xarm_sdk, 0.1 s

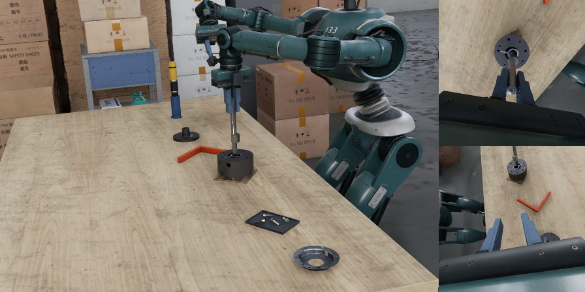R 429 -223 309, 0 71 -71, 100 0 0, 34. L 481 158 215, 0 0 -100, -97 -23 0, 16. Base. Camera 894 1738 660, -21 -92 -32, -97 24 -6
right.set_servo_cartesian([429.2, -222.9, 308.7, 179.7, -45.1, 90.3])
right.set_gripper_position(266)
left.set_servo_cartesian([480.7, 158.1, 215.4, -179.9, -0.3, -76.7])
left.set_gripper_position(121)
base.move(0.0, 0.0, 0.0)

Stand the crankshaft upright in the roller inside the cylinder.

right.set_servo_cartesian([429.2, -222.8, 308.9, 179.7, -45.1, 90.3])
left.set_servo_cartesian([480.7, 158.1, 211.3, -179.9, -0.3, -75.7])
left.set_gripper_position(0)
